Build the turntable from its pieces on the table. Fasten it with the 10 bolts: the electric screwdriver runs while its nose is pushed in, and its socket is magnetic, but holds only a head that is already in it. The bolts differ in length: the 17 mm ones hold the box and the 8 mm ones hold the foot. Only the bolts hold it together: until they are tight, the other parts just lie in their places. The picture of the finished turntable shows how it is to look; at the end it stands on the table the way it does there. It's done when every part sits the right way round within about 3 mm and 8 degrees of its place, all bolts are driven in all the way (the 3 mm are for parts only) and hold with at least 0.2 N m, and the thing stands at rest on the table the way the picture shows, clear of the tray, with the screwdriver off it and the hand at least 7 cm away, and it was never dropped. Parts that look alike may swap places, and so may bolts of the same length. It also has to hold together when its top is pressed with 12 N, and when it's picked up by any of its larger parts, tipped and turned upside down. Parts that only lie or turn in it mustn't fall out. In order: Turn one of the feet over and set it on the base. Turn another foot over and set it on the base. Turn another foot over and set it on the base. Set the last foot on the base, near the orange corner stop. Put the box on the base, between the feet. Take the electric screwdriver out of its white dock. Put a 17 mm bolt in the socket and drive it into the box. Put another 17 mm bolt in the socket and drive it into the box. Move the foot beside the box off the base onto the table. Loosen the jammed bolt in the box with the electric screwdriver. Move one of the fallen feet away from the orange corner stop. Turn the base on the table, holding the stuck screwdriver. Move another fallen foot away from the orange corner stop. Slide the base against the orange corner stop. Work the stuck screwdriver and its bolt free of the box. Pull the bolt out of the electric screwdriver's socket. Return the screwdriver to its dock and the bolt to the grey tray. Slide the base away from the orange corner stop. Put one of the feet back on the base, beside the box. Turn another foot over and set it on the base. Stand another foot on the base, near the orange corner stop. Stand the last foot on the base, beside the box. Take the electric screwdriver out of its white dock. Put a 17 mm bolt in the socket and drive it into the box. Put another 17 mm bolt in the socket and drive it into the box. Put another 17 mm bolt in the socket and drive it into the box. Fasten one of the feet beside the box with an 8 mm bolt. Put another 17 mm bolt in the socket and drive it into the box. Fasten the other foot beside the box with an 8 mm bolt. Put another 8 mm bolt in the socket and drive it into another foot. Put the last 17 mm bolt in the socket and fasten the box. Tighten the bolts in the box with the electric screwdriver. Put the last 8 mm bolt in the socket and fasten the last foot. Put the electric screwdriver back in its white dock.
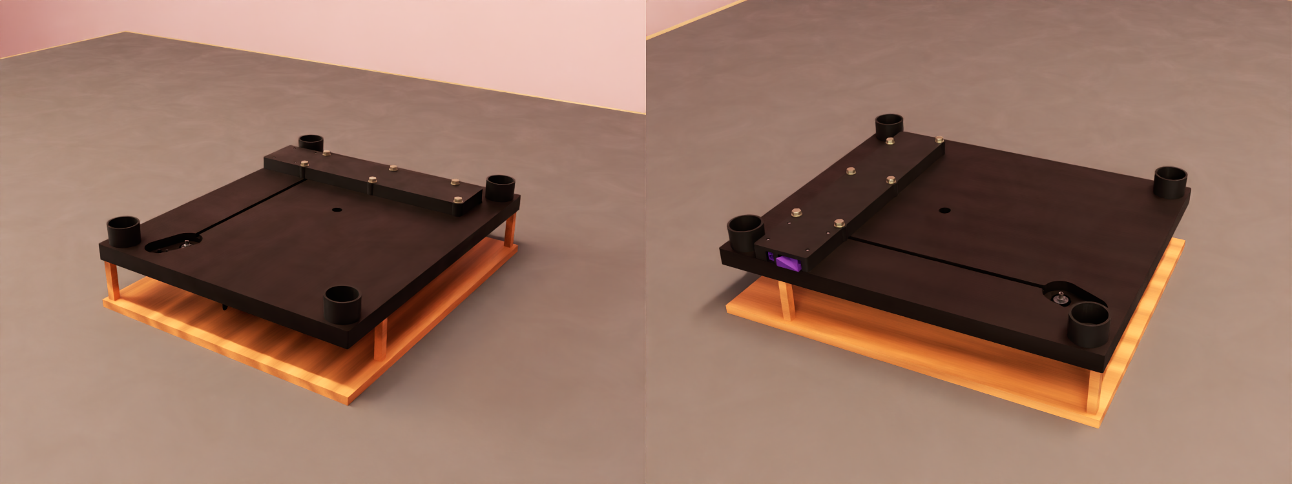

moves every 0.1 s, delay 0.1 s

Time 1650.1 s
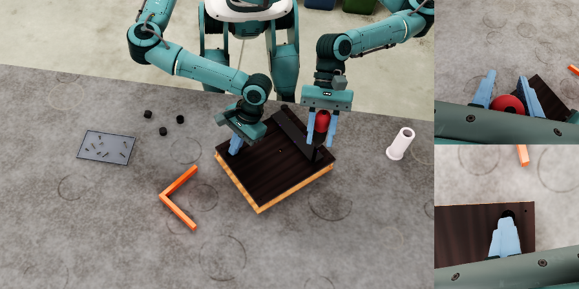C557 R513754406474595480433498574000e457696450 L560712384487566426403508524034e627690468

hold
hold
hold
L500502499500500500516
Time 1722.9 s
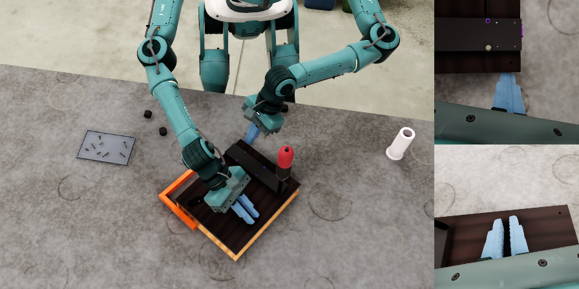C557 R524753359560566454441498420011e463709451 L523758415468592479445500584000e607708462

hold
hold
hold
hold
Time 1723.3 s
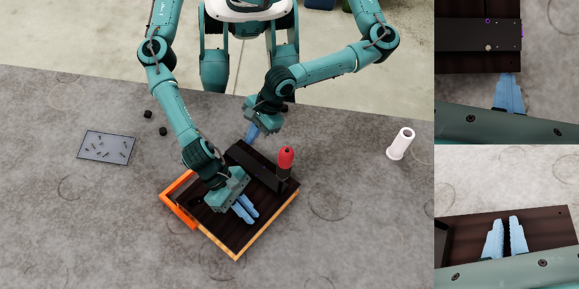C557 R524753359560566454441498420011e463709451 L523758415468592479445500584000e607708462

hold
hold
hold
hold
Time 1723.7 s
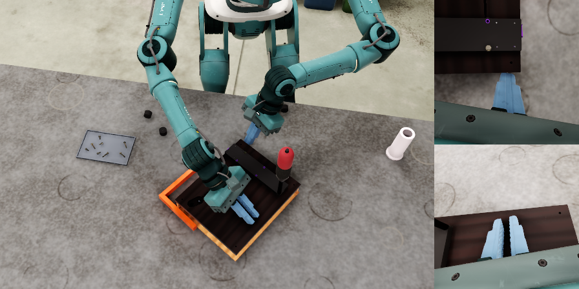C557 R524753359560566454441498420011e463709451 L523758415468592479445500584000e607708462

hold
hold
hold
hold
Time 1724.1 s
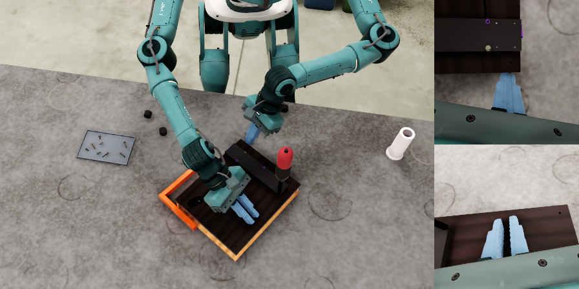C557 R524753359560566454441498420011e463709451 L523758415468592479445500584000e607708462

hold
hold
hold
hold
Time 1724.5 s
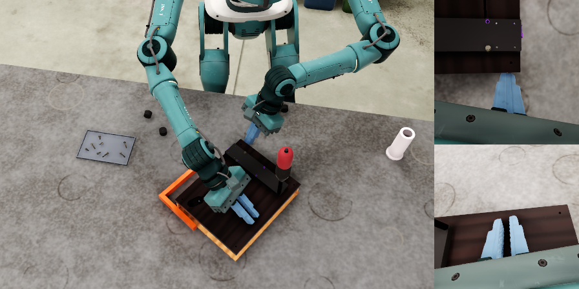C557 R524753359560566454441498420011e463709451 L523758415468592479445500584000e607708462

hold
hold
hold
hold
